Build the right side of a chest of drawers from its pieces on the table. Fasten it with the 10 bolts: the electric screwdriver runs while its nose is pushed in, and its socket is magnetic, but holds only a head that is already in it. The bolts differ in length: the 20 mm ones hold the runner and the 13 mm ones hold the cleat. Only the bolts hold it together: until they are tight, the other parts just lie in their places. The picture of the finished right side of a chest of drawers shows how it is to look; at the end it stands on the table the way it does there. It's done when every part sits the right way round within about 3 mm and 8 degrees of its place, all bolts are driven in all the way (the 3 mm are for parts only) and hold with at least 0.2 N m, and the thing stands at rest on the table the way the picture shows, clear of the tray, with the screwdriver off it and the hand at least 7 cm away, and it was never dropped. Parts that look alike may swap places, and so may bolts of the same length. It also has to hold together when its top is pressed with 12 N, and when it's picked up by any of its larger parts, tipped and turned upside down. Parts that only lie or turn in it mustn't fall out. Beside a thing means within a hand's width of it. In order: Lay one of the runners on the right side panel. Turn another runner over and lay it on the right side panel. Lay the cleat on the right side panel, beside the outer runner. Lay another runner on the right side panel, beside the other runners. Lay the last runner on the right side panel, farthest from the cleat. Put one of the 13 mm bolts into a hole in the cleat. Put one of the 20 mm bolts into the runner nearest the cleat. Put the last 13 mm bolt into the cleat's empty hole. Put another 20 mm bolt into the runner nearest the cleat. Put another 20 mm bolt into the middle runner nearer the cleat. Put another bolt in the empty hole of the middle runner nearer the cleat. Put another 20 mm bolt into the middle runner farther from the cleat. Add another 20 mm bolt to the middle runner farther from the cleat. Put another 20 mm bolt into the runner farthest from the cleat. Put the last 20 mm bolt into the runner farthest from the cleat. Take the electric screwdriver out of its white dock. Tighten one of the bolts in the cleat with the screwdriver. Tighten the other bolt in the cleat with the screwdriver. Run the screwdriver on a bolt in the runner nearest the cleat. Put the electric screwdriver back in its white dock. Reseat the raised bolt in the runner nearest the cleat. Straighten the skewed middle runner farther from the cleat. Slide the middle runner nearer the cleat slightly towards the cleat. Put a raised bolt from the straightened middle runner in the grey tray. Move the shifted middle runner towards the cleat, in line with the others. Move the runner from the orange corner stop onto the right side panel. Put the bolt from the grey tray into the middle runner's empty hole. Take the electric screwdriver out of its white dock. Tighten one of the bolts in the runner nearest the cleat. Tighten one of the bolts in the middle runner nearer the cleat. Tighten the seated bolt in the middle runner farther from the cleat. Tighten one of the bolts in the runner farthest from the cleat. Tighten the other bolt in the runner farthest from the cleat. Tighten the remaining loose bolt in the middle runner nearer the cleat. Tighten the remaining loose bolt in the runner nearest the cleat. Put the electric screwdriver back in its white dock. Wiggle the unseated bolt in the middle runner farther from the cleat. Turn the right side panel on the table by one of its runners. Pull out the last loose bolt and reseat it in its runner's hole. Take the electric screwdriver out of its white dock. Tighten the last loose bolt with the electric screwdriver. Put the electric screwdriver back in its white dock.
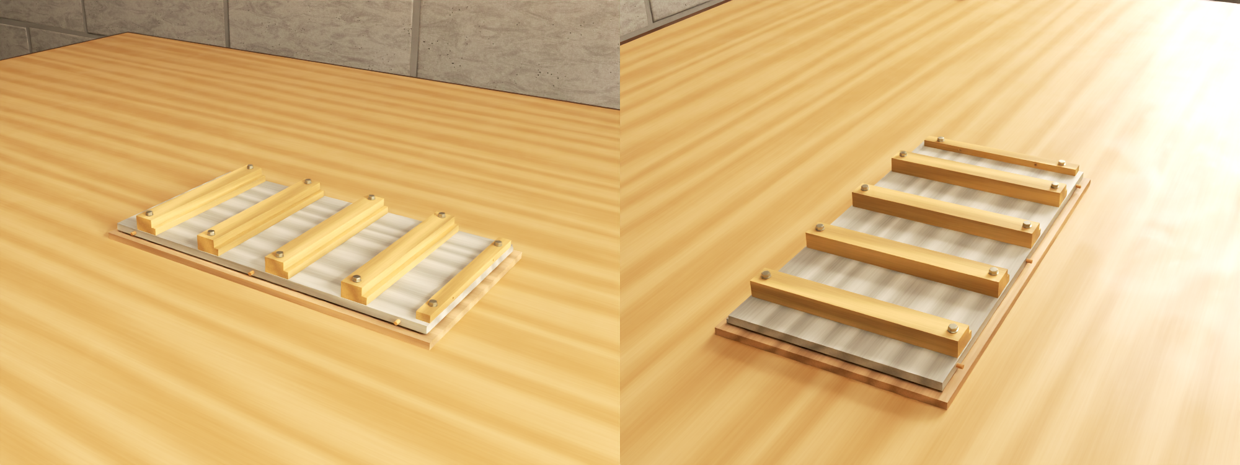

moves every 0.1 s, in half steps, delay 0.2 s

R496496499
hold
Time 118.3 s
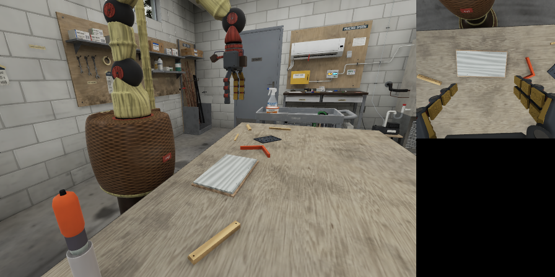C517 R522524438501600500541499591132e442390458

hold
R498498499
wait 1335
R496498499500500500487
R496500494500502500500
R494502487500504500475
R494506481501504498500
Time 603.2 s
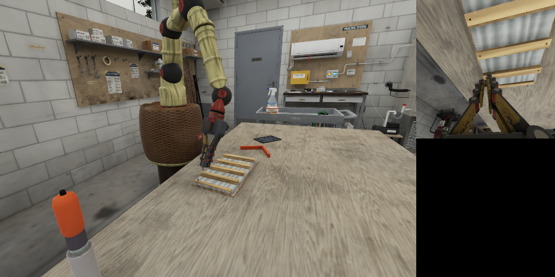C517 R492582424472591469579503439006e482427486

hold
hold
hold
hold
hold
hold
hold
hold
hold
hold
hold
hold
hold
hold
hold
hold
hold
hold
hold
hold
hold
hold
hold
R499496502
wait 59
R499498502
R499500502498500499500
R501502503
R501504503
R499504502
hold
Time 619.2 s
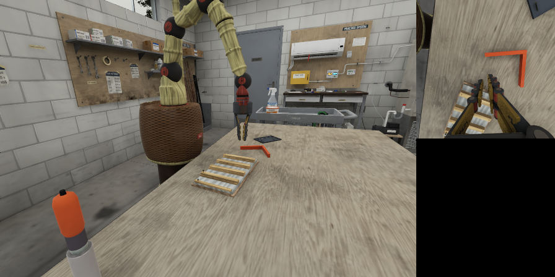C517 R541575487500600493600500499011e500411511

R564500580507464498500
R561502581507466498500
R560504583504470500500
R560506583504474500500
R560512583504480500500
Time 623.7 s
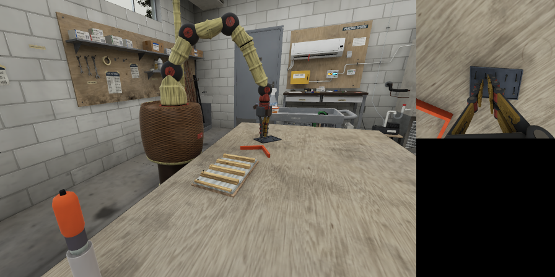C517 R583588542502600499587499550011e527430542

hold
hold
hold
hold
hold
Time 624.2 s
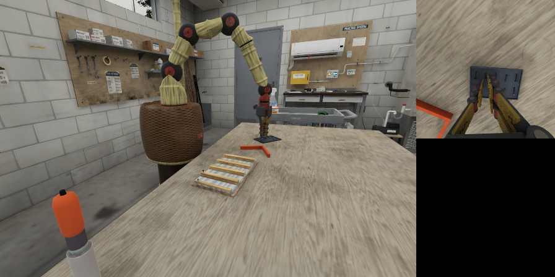C517 R583588542502600499587499550011e527430542

hold
hold
hold
hold
hold
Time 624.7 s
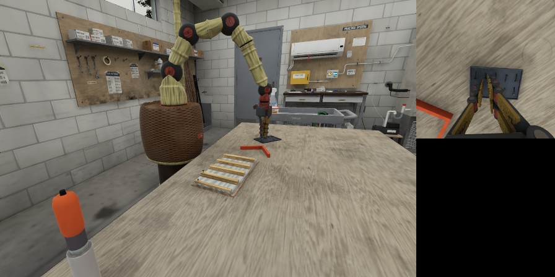C517 R583588542502600499587499550011e527430542

hold
R498502499
R498508499
R497514501500502500500
R499518502
R497516501
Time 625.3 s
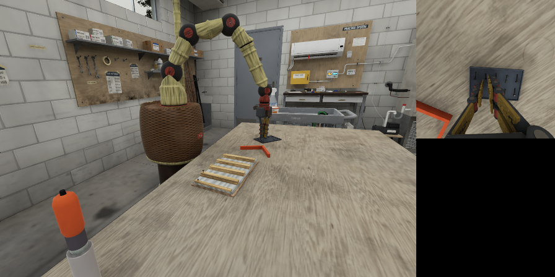C517 R583591542501600499587499550011e528431542

R498508499
R498500499
hold
R496498499500500500496
hold
hold
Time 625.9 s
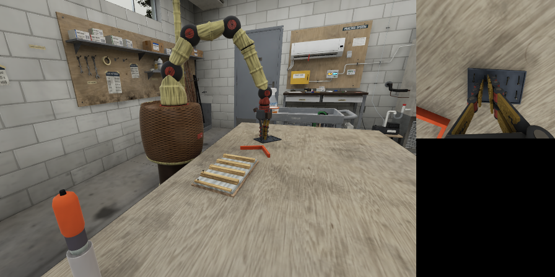C517 R583593542501600499587499549011e530433542

hold
hold
hold
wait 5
R498498499501500498497
hold
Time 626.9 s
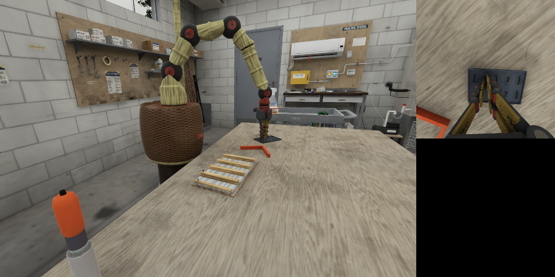C517 R583593542501600499587500549007e530433542

R498498499500500500500
hold
hold
hold
hold
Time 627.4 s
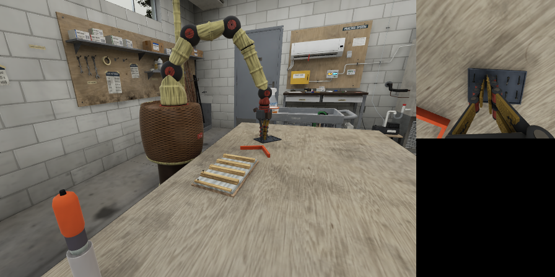C517 R583593542501600499587499549006e530433542

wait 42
R498496499
R498492499
R498484499
R497474490500502500500
R494464476500506500500
R489456457500512500500
R484454440500516500500
R482460423500520500500
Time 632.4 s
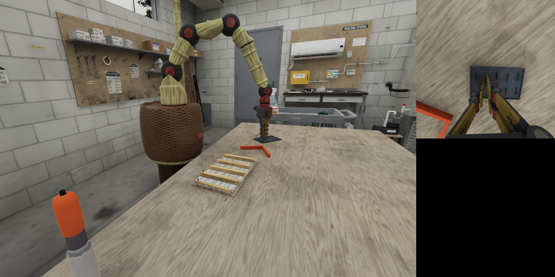C517 R583589540501600499588499548006e528430541

R481468409500524500500
R479478402500526500500
R480486400500526500500
R479494398499526502500
R480500396497526501500
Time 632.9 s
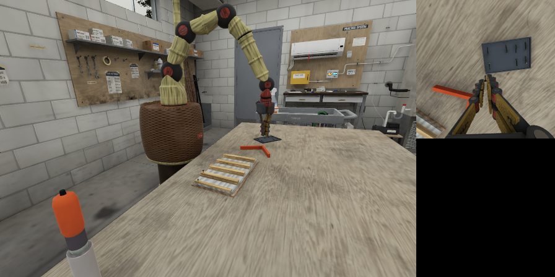C517 R579580519502600499595499530006e521423528

R480506396498526499500
R480512400498526499500
R482518412498524499500
R487520429497520501500
R490522449497514501500
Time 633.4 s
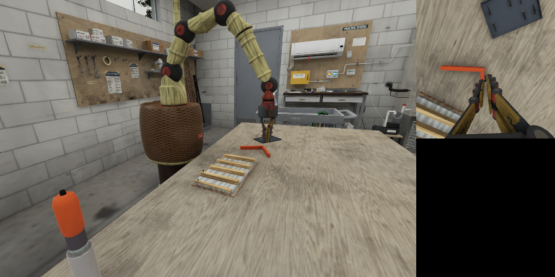C517 R574582492501600499600499506006e519425512

R495522468498508499500
R496520488
R496514499
R496508500
R497504501500500500506
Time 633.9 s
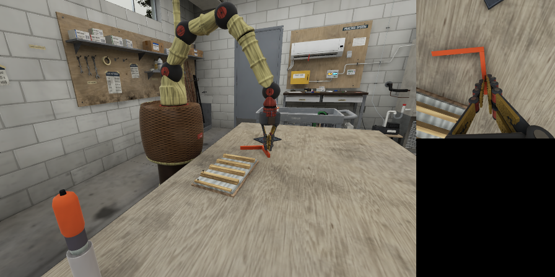C517 R572588479501600499600499495006e520430504

R498500499
hold
hold
hold
hold
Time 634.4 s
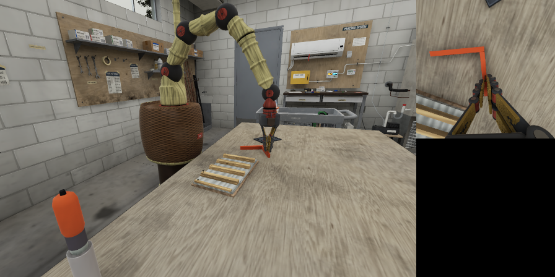C517 R572589480501600499600499495006e521431504

hold
R496496499
R496492499503500499500
R497486501513500499500
R497482501524498498500
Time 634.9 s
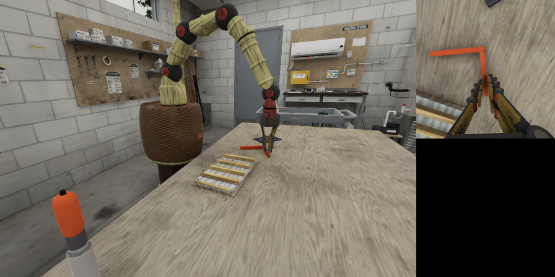C517 R572589480501600499600499495012e521431504

R498484499539496498500
R500486500552494498500
R503490499562494496500
R503494499568496496500
R501498498570498497500
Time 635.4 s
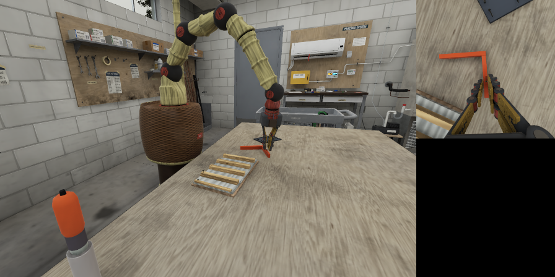C517 R572586480501597525600500497012e519434495

R501498498567500498500
R499500497561500498500
R496500499550500498500
R496498500537500497500
R497496501524502498500
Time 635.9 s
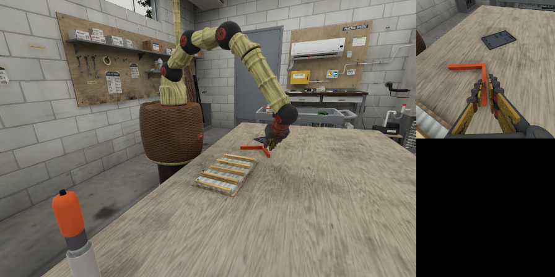C517 R573586479501567574600499499012e520460473

hold
R499498504503500499500
hold
hold
hold
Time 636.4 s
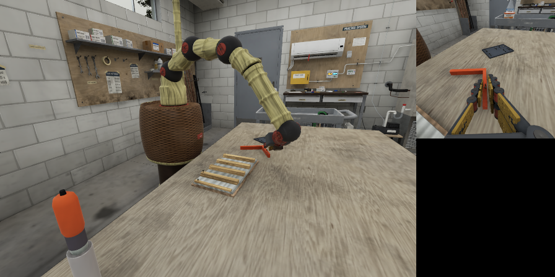C517 R572586478502552586600498498012e520472468

hold
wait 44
R499498504500502500500
R499502504
R499506504
R499508504
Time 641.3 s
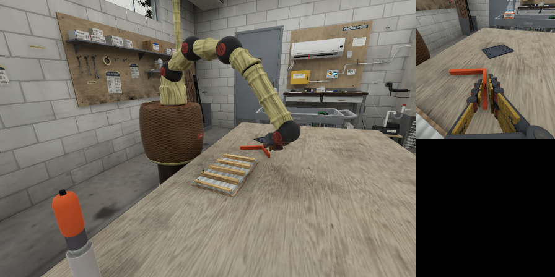C517 R572586479503552586600498498012e520473468

R499510504
R499508502
R499504502
hold
R499500504500502500494
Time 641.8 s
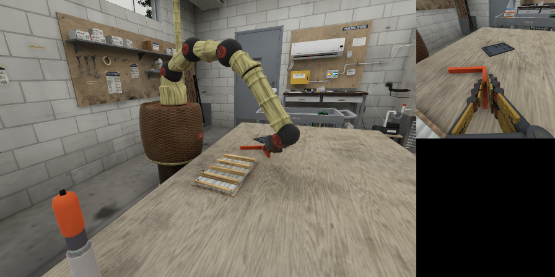C517 R572589479503551586600498498012e520475468

hold
hold
hold
hold
hold
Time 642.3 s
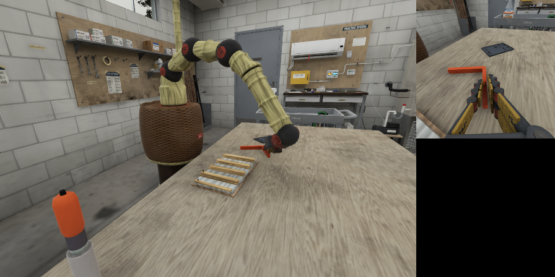C517 R572589479503551586600498497010e520476467

hold
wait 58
R499496502
R499490502
R494480498496500499500
R490472492494500500500
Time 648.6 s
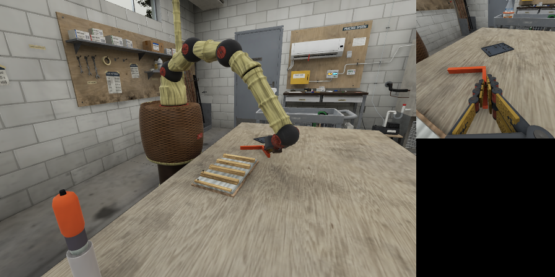C517 R572589479503551586600498497006e520475467

R479464477487504501500
R465460463480506501500
R454458442470508501500
R444464427463510503500
R440470417460512504500
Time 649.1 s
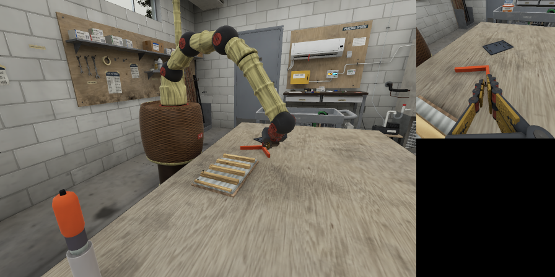C517 R567582473506561579600498494006e516463467

R438478414457512505500
R437486412456510509500
R438492410455510511500
R439496408455512511500
R435498411455512511500
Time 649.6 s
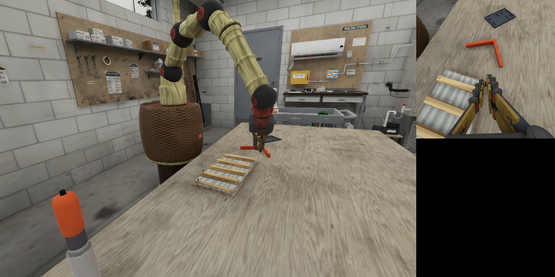C517 R551576450510586550599498483006e502440469

R435498411455512511500
R437498414455512513500
R437500412455512513500
R436502409456512515500
R436506409457512518500
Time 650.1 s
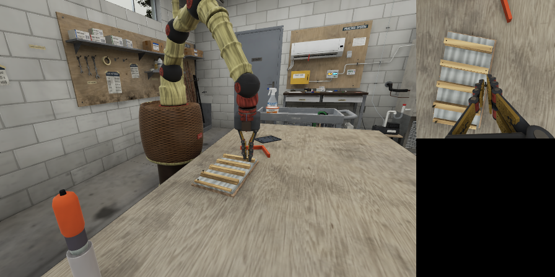C517 R534577425506599512596498472006e492429472

R435508411457512518500
R443512420460510515500
R453516433465508512500
R465522452474508512500
R478522468482506508500
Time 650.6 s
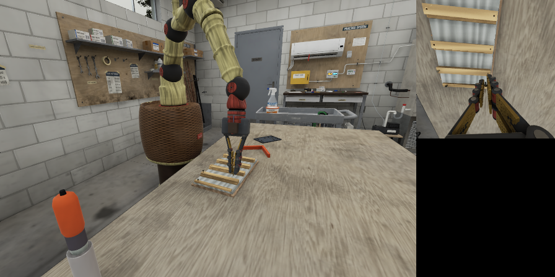C517 R518580402492597477593498463006e488428471

R489520485489502506500
R495516496
R499508502497500501500
R499500502
hold
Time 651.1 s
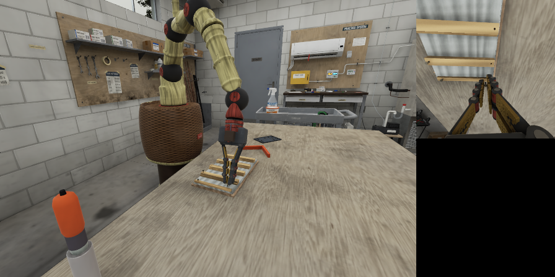C517 R514586396486594467592499460006e489436470

hold
hold
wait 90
R499498502
R499500502
R497502501
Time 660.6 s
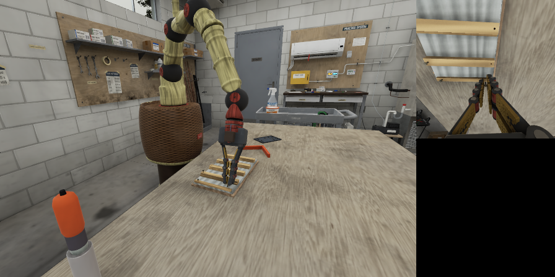C517 R514586396487593467592499460006e489436470

R497504503499500497500
R499502504
R499500504
hold
R499498502
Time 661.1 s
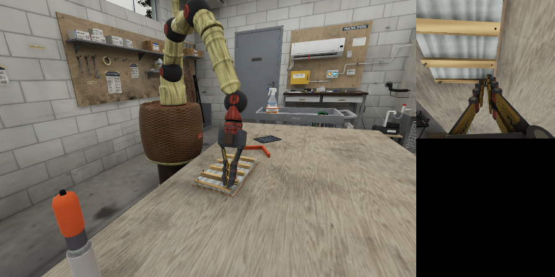C517 R513587396488593466592498460006e489437470

hold
R499496504
R499496504
R499496502
hold
R501498503
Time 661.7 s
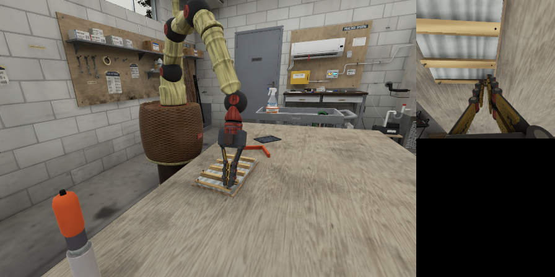C517 R513588396488593466592498460006e489437470

hold
R497498503
hold
R500496500
hold
R500496504
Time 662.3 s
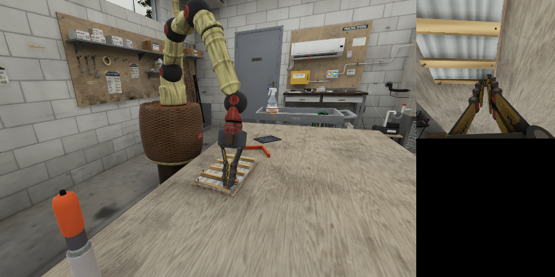C517 R513588396488593466592498460006e489437470

hold
R497496503
hold
R499498502
hold
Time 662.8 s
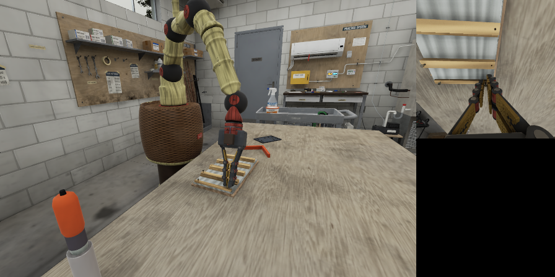C517 R514588396488593466592498460006e489437470

hold
R499496504
hold
hold
hold
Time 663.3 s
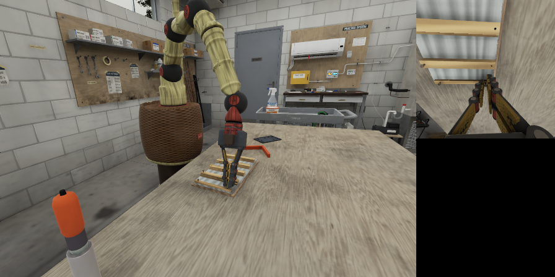C517 R514588396488593466592498460006e489438470

hold
hold
hold
hold
hold
